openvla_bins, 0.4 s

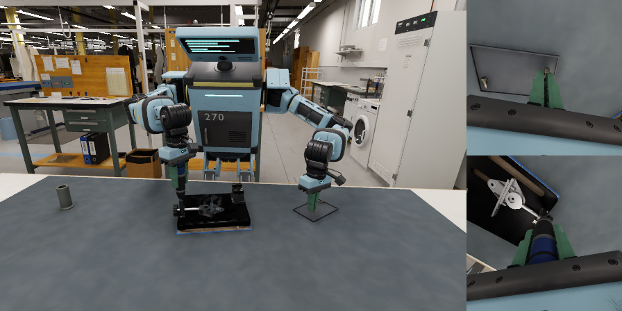R -170 82 810, -1 94 33, -56 27 -78, 31. L 279 183 904, -2 94 33, -86 15 -48, 4. Base. Camera 1271, 1 -94 -33

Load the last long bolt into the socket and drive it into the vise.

128 120 125 128 128 128 0 123 116 128 126 142 146 0 128 128 128
